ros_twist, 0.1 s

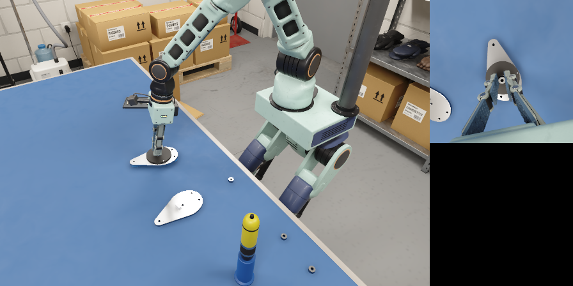R 482 -123 54, 17 -4 -98, -25 -97 0, 16. Camera 769 655 752, -42 -64 -64, -84 54 1

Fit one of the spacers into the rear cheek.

twist: {linear: {x: 0.005, y: -0.002, z: -0.020}, angular: {x: 0.00, y: 0.00, z: 0.00}}
gripper: {position: 0.011}
